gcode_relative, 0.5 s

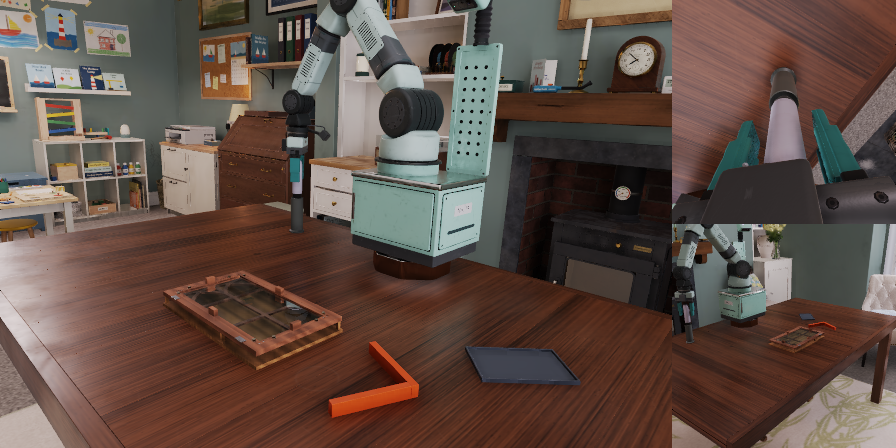R 0 -444 176, 0 -1 -100, -79 -62 0, 54. Camera 949 649 395, -70 -67 -25, -70 71 3

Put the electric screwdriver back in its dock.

G91 G1 X-0.6 Y0.7 Z31.4
